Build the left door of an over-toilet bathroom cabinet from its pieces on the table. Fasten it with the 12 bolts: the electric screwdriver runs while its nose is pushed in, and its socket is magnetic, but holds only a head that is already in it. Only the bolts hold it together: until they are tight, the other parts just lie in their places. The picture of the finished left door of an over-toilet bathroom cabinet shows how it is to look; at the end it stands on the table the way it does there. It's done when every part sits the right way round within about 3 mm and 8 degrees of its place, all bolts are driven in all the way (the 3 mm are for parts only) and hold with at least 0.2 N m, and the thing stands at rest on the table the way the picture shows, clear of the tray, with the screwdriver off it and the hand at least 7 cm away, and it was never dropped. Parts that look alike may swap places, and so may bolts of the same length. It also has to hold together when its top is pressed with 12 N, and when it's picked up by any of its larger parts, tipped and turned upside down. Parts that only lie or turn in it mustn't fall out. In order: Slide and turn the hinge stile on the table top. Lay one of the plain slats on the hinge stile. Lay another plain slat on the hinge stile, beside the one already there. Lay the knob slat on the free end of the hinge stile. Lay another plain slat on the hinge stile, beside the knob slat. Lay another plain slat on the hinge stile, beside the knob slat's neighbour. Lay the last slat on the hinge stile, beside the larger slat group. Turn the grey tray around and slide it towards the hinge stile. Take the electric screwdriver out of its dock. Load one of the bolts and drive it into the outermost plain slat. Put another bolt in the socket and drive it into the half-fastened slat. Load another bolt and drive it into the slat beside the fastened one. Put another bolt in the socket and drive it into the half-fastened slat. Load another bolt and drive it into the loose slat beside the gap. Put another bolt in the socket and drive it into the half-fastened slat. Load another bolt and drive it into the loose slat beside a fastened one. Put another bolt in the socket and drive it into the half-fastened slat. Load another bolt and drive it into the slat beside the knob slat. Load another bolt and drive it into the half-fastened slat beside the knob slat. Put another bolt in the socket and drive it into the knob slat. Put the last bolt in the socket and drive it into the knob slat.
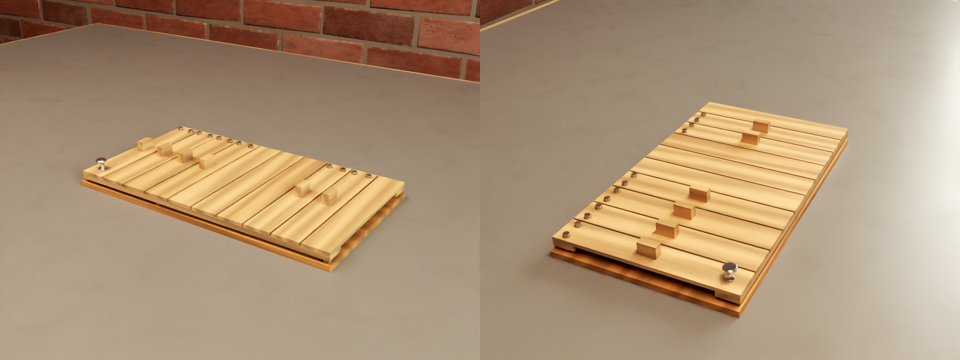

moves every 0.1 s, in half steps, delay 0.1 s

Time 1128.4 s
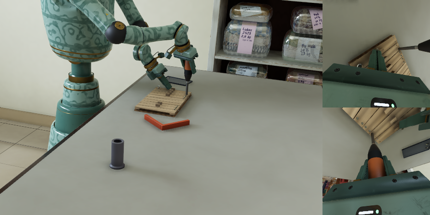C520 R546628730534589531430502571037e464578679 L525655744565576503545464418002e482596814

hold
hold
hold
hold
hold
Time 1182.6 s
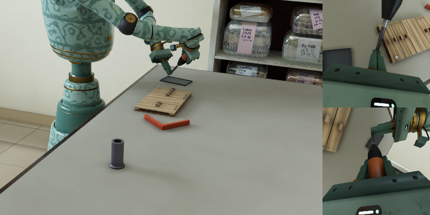C520 R541618752495565576450433555037e474571696 L525642764549571450428501431001e486582861

hold
L499500502500500500509
hold
hold
hold
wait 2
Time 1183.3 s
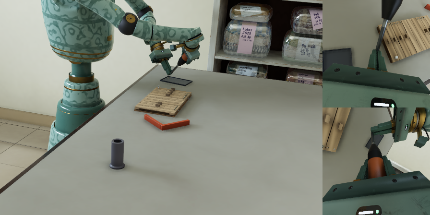C520 R541618752495565576450433555037e474571696 L525642764549571449428501431002e486581861

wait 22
L500500500500500500514
L500500500500500500509
R496498499
R497496501 L496494502
R501492498 L491490506
R510482492 L488484511
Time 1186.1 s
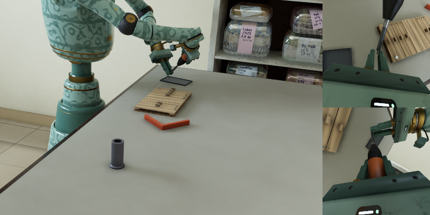C520 R540618752494566575450433555037e474571695 L525642764549571449428501431011e486581861

R515476488 L485480516502500501500
R515478484494500494500 L488484526508500505500
R510488480487498487500 L496490538514502512500
R508496481480498480500 L500498548520504518500
R508500481478500476500 L501506558525504521500
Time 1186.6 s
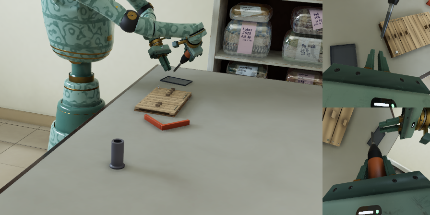C520 R544614748497569572447438558037e475568694 L522639770546575453427501431011e487577866

R505504482476498475500 L500514567526504522500
R505504482474498474500 L497518570527504525500
R505502482473498475500 L497524570527504525500
R506500480473498475500 L498528568527504525500
R506498480474498474500 L500530569528506523500
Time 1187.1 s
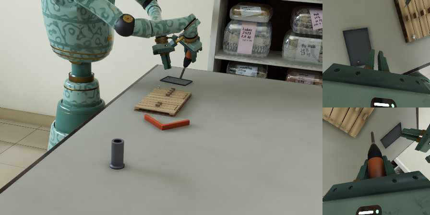C520 R546616743516584551434471569037e471571685 L522644789525593473424502435011e492566870

R506498483476498475500 L500532569528506523500
R504504483478498479500 L500534562526504522500
R503510488482500481500 L498534551521502519500
R501522491487500487500 L499528538516502515500
R499530497 L500520529512502510500
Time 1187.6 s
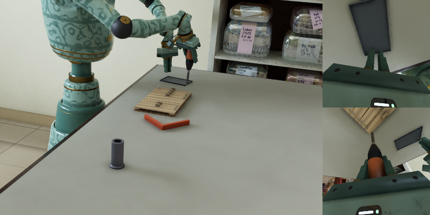C520 R547618738534588534430500571037e468574681 L522653805506600494421501438011e494565868

R498522499 L500512519508502505500
hold
hold
hold
R500498500
R500498500
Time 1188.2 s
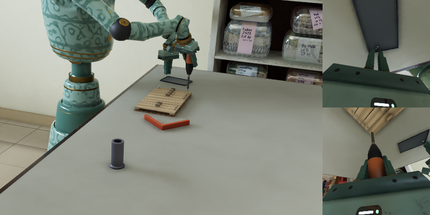C520 R547622738534588533430501571037e468575682 L522655809502600499421501439011e495565867

hold
hold
hold
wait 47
R498498499 L500500500503500502500
R499500497 L501504498506500506500
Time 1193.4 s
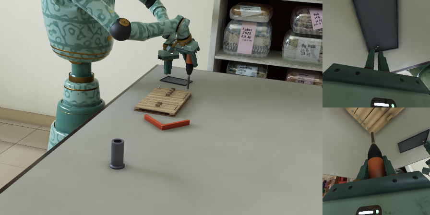C520 R547622738534588533430501571037e468575682 L522655809502600500421501439011e495565867

R501502496 L502506497508500510500
R501504496 L501506496510500511500
R501504496 L501506496510500511500
R502502494 L502506497510500511500
L502506497511500509500
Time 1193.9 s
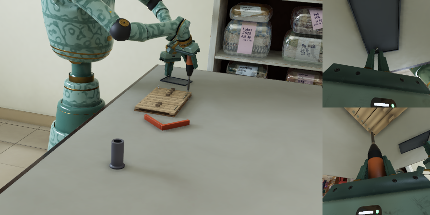C520 R548623737534588533430501571037e467575682 L522657808492599508421498439011e499567860

R501498498 L501506496509500508500
L499506497506500506500
L500506500
L498504499
L498504499
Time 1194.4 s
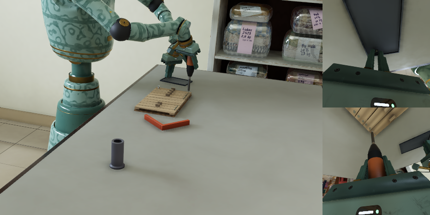C520 R548623737534588533430501571037e468575682 L522659807487598512421497439011e501568856

L500504500
L500504500
L500504500
L500506500
L500506500
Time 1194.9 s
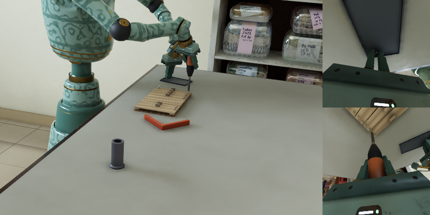C520 R548623737534588533430501571037e468575682 L523660807488598512421498439011e500569855

L498498499
hold
hold
L499500502
hold
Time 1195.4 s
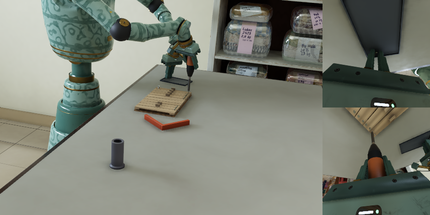C520 R548624737534588533430501571037e468575682 L523660807488598512421498439011e500569855

hold
L497498501500500500497
hold
L497498501500500500497
hold
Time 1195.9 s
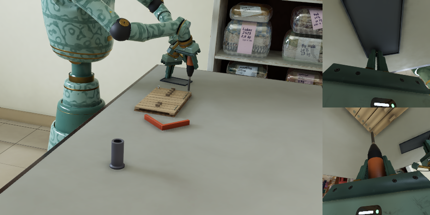C520 R548623737534588533430501571037e468575682 L522660807488598512421498439006e500569855

L500500500
L500500500500500500509
hold
hold
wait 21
L501496498499500497500
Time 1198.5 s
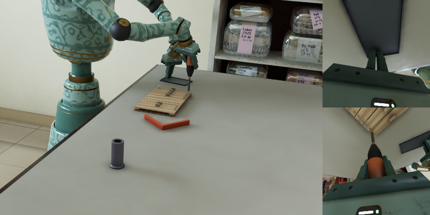C520 R548623737534588533430501571037e468575682 L522660807487598512421497439007e500569855

L504494498494500494500
L509494497490498489500
L512498496487498487500
L512500496487500484500
L510500495488500485500
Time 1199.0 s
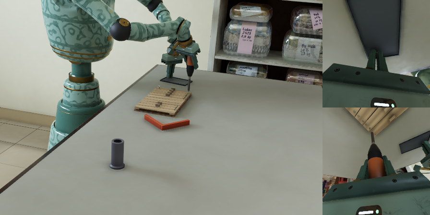C520 R548623737534588533430501571037e468575682 L525660806497600504421500439007e498568860

L508502495492500490500
L504506498494500494515
L500504500497500498505
hold
hold
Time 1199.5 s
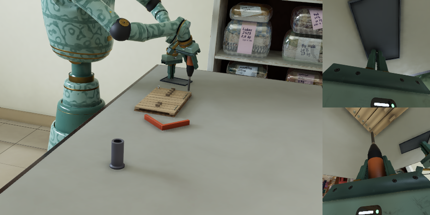C520 R548623737534588533430501571037e467575682 L527660805502600499421501439007e497568862

hold
L498500499
hold
L495500504
L492500509
L492502509
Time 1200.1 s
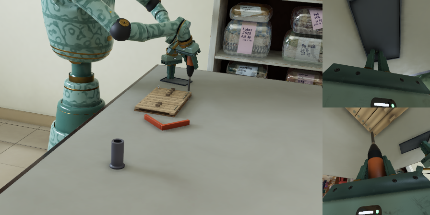C520 R548624737534588533430501571037e468575682 L526661806502600499421501439012e497569862

L496504507
hold
hold
L498504503500500500497
hold
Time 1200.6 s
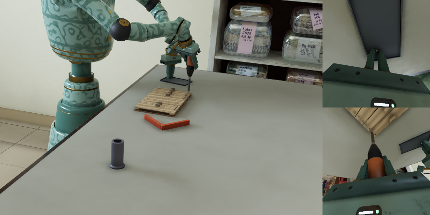C520 R548623737534588533430501571037e467575682 L525661806502600499421501439011e496568863

L496504502502500501497
hold
hold
hold
hold
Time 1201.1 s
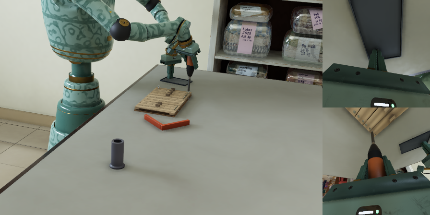C520 R548623737534588533430501571037e468575682 L525661807502600499421501439002e496568863

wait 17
R499500502
R499506502
R499512502
R497512501
R497512501
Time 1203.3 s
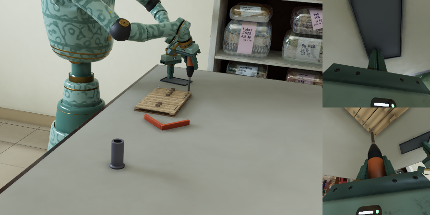C520 R548625737534588533430501571037e467575683 L525661807502600499421501439002e496568863

hold
hold
hold
R499508502
R499506502
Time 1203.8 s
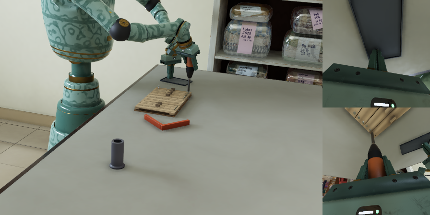C520 R548625737534588532430501571037e467575683 L525661807502600499421501439002e496568863

R500500500
R500496500
R499492502
R499492502
hold
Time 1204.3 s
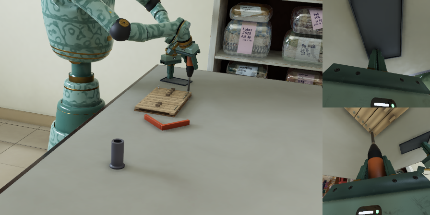C520 R548624737534588533430501571037e467575682 L525661807502600499421501439002e496568863

hold
hold
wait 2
R498502499
R498508499
R500512500
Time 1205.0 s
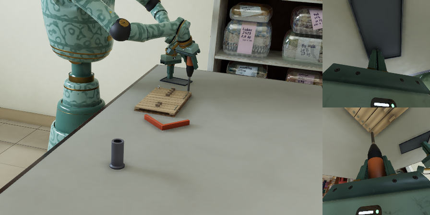C520 R548624737534588533430501571037e467575682 L525661807502600499421501439002e496568863

R499514502
hold
hold
hold
R499508502
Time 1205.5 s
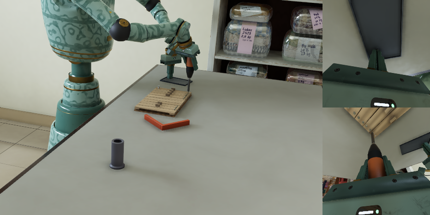C520 R548625737534588532430501571037e467575683 L525661807502600499421501439002e496568863

hold
R500502500
R500498500
R498494499
R497492501
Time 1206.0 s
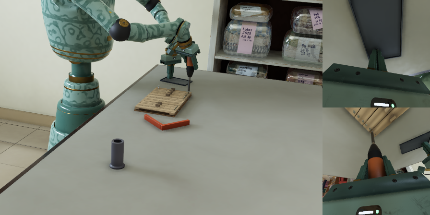C520 R548624737535588532430501571037e467575682 L525661807502600499421501439002e496568863

hold
hold
R500496500
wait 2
R500500500
R499506502
